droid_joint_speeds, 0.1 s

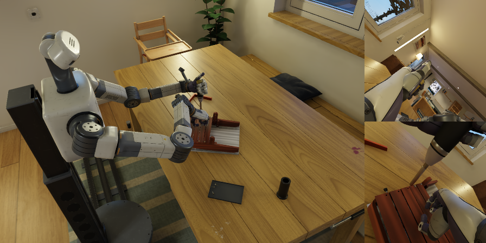R joints 65 10 -83 80 30 -77 77, 616 35 67, 0 1 -100, 100 -5 0, 6, tips 18 32 106, 18 62 108, 7 44 74, -10 40 66, -21 39 60. L joints 45 14 -21 51 138 -78 -10, 622 70 287, -52 -82 24, -84 44 -32, 0, tips 69 -93 80, 22 -49 86, 5 -43 81, -11 -41 78, -29 -44 74. Torso joints 681. Base. Camera 132 -1002 1037, 27 73 -63, 92 -40 -7

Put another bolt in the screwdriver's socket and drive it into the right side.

[0.00, 0.00, 0.00, 0.00, 0.00, 0.00, 0.00, 0.93, 0.000, 0.000, 0.000, 0.000, 0.000, 0.000, 0.000, 0.000, 0.000, 0.000, 0.000, 0.000, 0.000, 0.000, 0.000, -0.01, -0.01, 0.01, -0.07, 0.00, -0.05, -0.05, 1.00, 0.000, 0.000, 0.000, 0.000, 0.000, 0.000, 0.000, 0.000, 0.000, 0.000, 0.000, 0.000, 0.000, 0.000, 0.000, 0.000, 0.000, 0.000, 0.00]
